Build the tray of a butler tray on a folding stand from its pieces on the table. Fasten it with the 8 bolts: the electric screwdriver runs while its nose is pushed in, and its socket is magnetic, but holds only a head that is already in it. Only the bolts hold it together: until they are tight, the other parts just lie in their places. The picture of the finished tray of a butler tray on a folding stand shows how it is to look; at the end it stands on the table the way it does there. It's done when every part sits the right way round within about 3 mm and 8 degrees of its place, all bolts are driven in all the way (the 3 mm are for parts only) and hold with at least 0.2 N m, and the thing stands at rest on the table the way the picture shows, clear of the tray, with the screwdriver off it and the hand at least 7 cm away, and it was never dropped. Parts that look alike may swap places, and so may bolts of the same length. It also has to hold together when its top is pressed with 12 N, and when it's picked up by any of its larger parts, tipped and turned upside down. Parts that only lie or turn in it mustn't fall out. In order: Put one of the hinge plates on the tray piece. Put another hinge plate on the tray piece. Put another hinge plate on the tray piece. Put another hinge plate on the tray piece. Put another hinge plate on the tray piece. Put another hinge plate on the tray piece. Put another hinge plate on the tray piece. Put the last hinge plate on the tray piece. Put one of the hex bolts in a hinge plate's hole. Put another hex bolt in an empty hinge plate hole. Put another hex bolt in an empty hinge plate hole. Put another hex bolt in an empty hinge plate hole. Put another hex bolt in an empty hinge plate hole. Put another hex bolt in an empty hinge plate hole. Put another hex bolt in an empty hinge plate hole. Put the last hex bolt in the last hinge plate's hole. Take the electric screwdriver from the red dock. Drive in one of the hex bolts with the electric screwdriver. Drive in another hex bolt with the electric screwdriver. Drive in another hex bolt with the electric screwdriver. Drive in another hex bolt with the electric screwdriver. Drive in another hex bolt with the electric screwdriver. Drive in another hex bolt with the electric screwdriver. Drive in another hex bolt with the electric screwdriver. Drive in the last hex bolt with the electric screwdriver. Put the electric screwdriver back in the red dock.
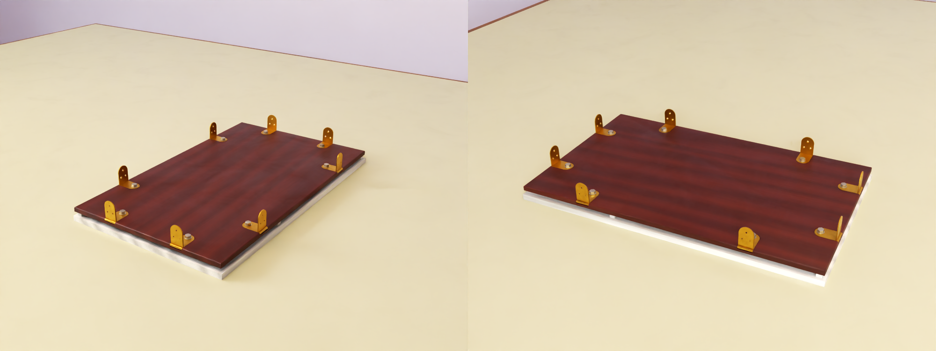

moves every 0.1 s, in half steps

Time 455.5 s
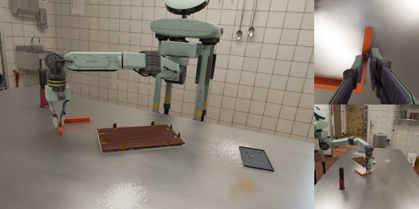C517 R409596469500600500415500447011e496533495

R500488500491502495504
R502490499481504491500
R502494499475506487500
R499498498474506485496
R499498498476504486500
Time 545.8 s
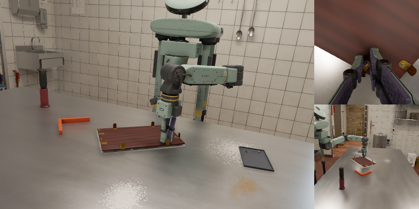C517 R516597450498600501564501577011e589541506

hold
hold
hold
hold
hold
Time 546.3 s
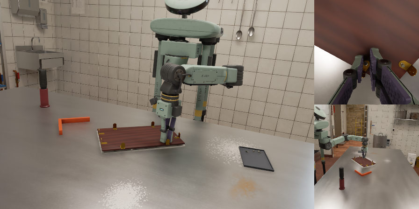C517 R516597450498600501564501577011e589541506

hold
hold
hold
hold
hold
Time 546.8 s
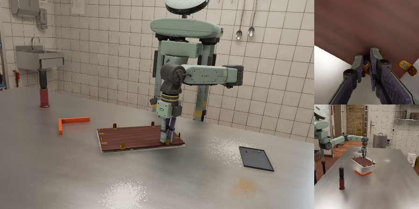C517 R516597450498600501564501577011e589541506

hold
hold
hold
hold
hold
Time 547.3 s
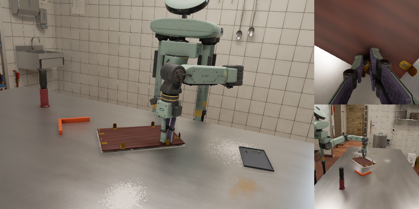C517 R516597450498600501564501577011e589541506

hold
hold
hold
hold
hold
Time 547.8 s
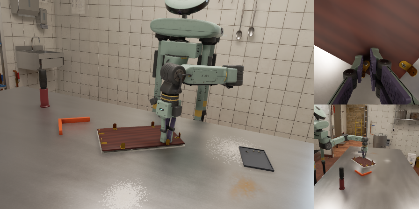C517 R516597450498600501564501577011e589541506

hold
hold
hold
hold
hold
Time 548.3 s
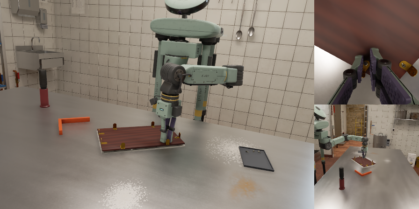C517 R516597450498600501564501577011e589541506

hold
hold
hold
hold
hold
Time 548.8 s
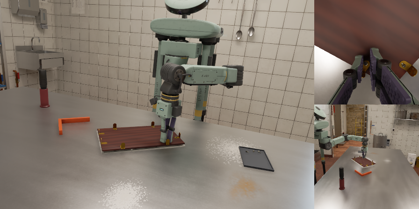C517 R516597450498600501564501577011e589541506

hold
hold
hold
hold
hold
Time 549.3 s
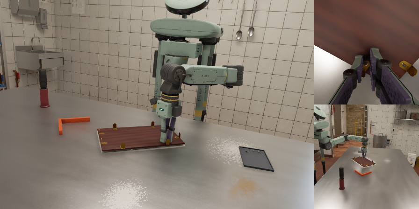C517 R516597450498600501564501577011e589541506

hold
hold
hold
hold
hold
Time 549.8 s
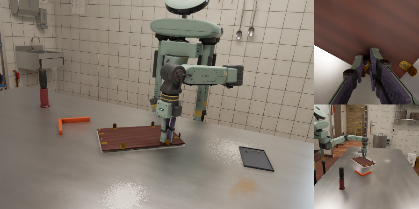C517 R516597450498600501564501577011e589541506

R500492500
R499480498
R501466497500496500500
R504456500500490500500
R514458502500478500500
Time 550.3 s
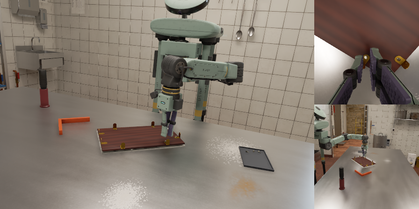C517 R517589450497600501560501580011e588538506

R522470501502468499500
R526482499502462499500
R527488497500462500500
R530488498500460500500
R528488499502460499500
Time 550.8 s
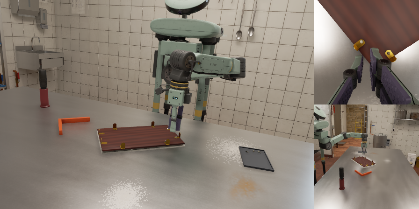C517 R524585450497600501528500596011e591534510

R530492498502460499500
R530496498501462497500
R530496498499460498500
R530494498500460500500
R530496498500460500500
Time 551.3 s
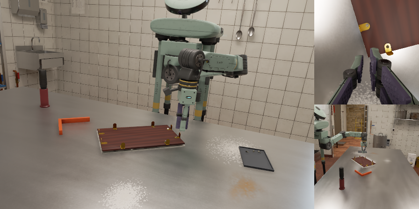C517 R532583449498600500492499600011e594531514

R531498497502462499500
R531500497502462499500
R534500498500460500500
R535500500500460500500
R531500501502462499500
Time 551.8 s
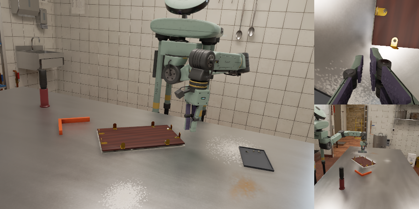C517 R541583449498600501457499590011e598529519

R530500500502462499500
R530498498499460498500
R530498498499460498500
R530500498500460500500
R530500498500460500500
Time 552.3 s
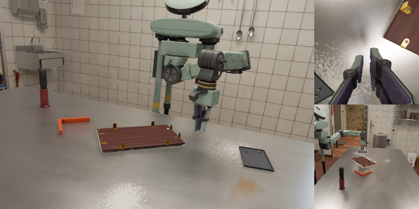C517 R548583448498600500428499569011e600527523

R530498498502462499500
R532498499502462499500
R532502499500460500500
R532502499499460498500
R534500498499460498500
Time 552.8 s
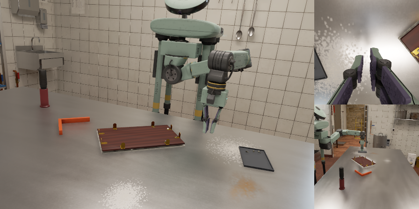C517 R557583448499600500408499538011e602525526

R532498499500462500500
R530500500500462500500
R530500500500460500500
R530500500500460500500e507502510
R530500500502462499500e511520506
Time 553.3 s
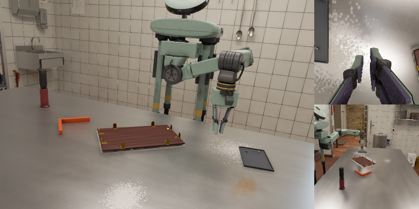C517 R565583448499600500400499503011e604524530

R532500499502462499500
R531500497500460500500
R530500498499460498500
R528502499499460498500
R528504499500460500500
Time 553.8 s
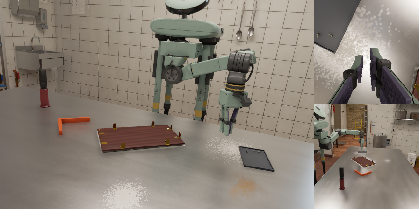C517 R573583447499600500406499467011e605525532

R528506499500462500500
R529508500500460500500
R529508500500460500500
R530510498500462500500
R529510496500462500500
